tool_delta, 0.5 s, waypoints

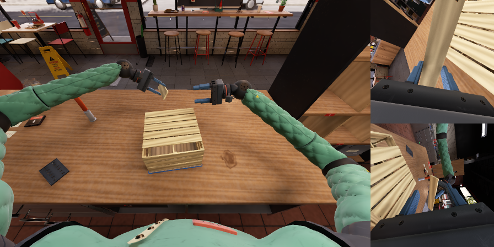R 53 384 522, -99 13 0, -13 -99 3, 66. L -137 437 648, 82 57 1, -51 74 -45, 45. Base. Head 0 48. Camera 1522, 0 75 66, 100 0 0

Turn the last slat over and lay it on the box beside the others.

R496514542485500497500 L641477525550516538490 B500500500 E500499
